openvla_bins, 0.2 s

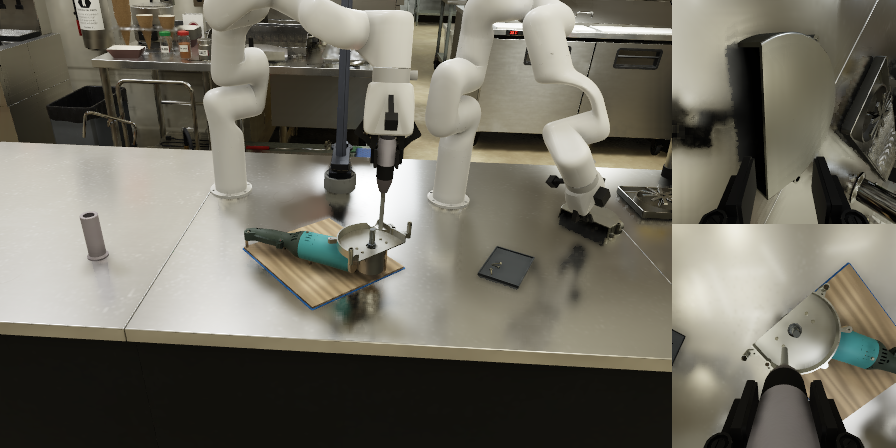R 105 -142 1073, -3 95 30, -100 -4 4, 38. L 680 -41 1361, 53 44 73, 58 -81 6, 42. Camera 674, 3 -88 -48

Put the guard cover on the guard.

128 128 128 128 128 128 0 130 130 131 128 128 128 120
